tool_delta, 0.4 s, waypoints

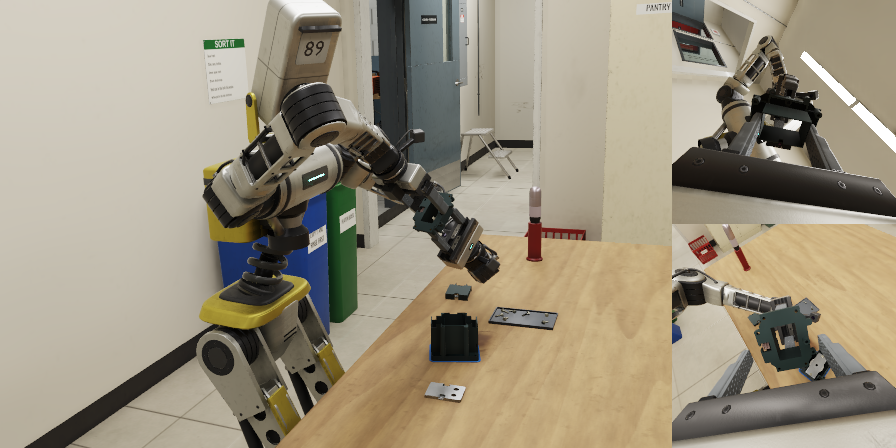R 170 344 1469, 54 71 46, 64 0 -77, 91. L 204 385 1493, -54 -70 -46, 54 -71 45, 58. Base. Camera 667, -1 25 97, 100 6 0

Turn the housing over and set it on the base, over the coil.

R500500521500500500500 L500500500500500500487 B500500500
